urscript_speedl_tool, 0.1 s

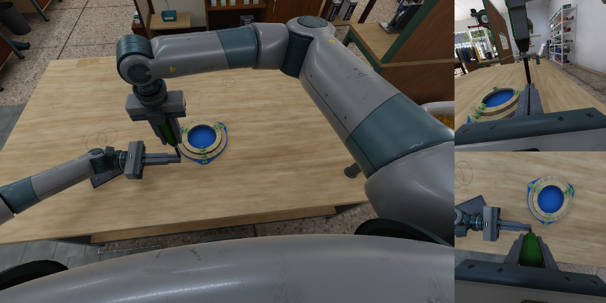R -166 488 328, 0 100 -1, 99 0 11, 34. L -177 616 330, 99 13 11, 11 0 -99, 2. Camera 700, 0 86 50, 100 0 0

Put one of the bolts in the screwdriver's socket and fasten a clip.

speedl(in_tool([0.000, 0.000, 0.013, 0.00, 0.00, 0.00]), a=5) # right
rq_move(208) # right
speedl(in_tool([0.000, 0.000, 0.000, 0.00, 0.00, 0.00]), a=5) # left
rq_move(255) # left
